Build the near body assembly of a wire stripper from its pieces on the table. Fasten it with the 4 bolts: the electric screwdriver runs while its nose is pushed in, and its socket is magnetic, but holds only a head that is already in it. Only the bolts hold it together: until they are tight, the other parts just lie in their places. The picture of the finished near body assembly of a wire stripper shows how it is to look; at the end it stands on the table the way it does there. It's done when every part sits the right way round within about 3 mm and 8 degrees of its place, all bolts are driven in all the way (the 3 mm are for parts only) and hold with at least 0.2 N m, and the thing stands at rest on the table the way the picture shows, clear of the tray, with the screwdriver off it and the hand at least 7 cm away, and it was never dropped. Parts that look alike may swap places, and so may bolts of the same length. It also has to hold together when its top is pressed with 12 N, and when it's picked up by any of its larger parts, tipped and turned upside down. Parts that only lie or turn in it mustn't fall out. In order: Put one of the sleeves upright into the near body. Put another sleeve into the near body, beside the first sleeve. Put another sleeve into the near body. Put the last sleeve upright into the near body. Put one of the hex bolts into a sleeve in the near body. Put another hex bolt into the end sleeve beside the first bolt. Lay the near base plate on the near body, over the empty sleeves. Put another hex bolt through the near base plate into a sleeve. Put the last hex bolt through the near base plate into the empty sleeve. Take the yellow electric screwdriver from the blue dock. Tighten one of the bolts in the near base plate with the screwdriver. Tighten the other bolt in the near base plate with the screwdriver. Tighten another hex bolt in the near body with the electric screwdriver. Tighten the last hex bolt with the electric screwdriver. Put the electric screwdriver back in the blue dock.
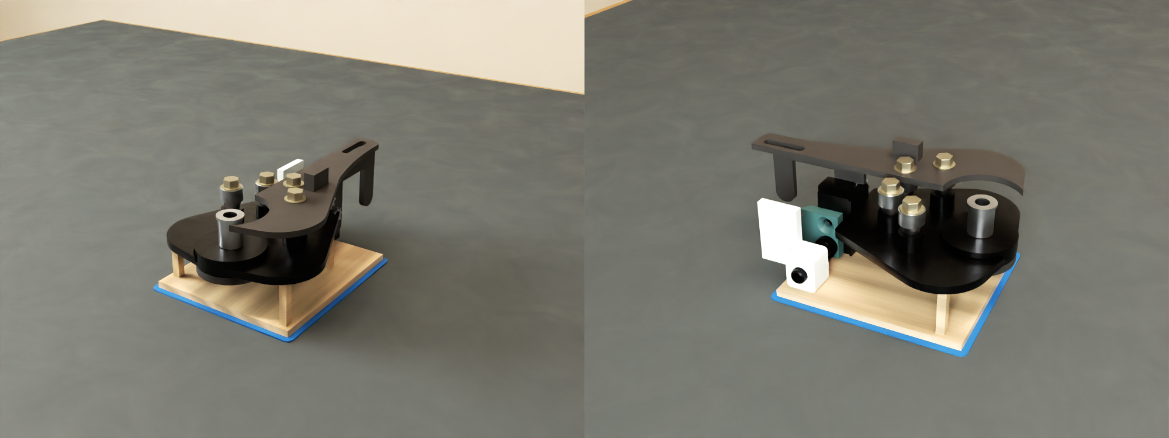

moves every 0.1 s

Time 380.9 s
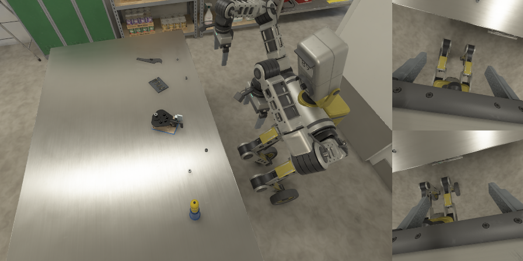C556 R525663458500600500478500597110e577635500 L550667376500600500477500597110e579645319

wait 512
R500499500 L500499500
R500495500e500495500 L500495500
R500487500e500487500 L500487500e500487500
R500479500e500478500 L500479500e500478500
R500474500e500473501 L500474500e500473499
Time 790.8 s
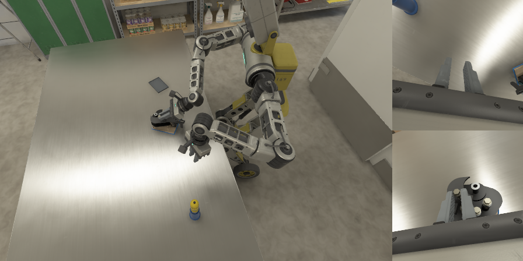C556 R450724417415553491490501599014e505672490 L494706350485598490447500585024e569671336

R500500500500500500515 L500500500500500500533
R500500500500500500506 L500498496501499499500
L500496491501497499500
L500493481501493498500
L501489470502488498500
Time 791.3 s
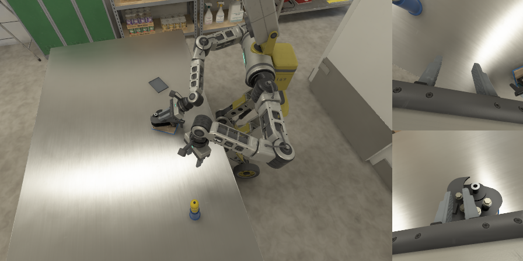C556 R450724417415553491490501599020e505672490 L494704346487599491443500582057e568671336

L501485462502485497500
L501484457503484497500
R501496500 L501483455503483497500
R504490501 L501483454503483497500
R508484508500500498500 L501483453503483497500
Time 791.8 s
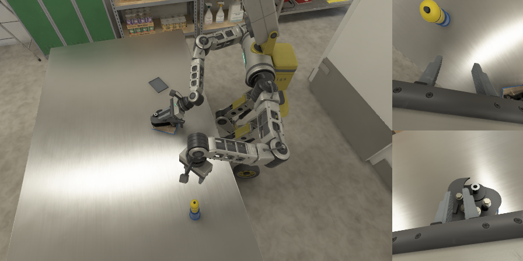C556 R451722417415553491490501599020e505670490 L494696323495600494422499562057e563670336

R510481518501500495500 L502485453503483497500
R510482532501500492500 L502489457503484497500
R510486544501500490500 L500495462503486498500
R509490552501500488500 L500502474502490499500
R508493554502500488500 L500507487500495499500
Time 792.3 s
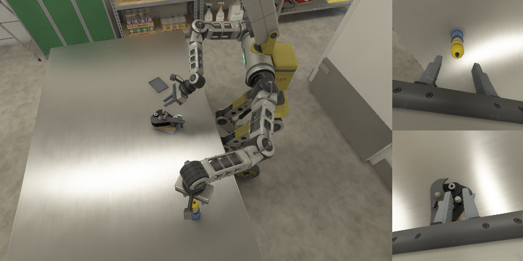C556 R456714435424564491489501599020e500660510 L495692303500600501408499539057e550666339

R507495555502501488500 L500507495499498500500
R506496554502501488500
R507496554502500488500
R508496554501500488500
R508496555501501487500
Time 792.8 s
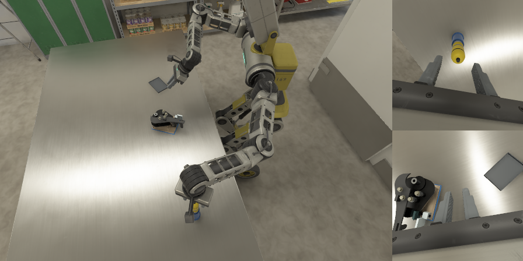C556 R460711464439579493489501599020e502655538 L495694302500600501407500538057e550667339

R507496556502501487500
R507495556502500488500
R508495556502500488500
R508496555502500488500 L500500500
R507496554501500488500
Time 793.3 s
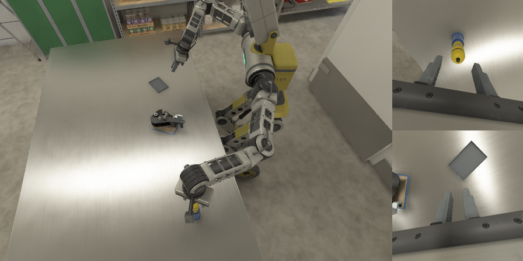C556 R464709490456590495490500599020e513655563 L495694302500600501407500538057e550667339

R508496554501500488500
R508496554502501488500
R507496551502501488500
R506497547502500489500
R505498536501500492500
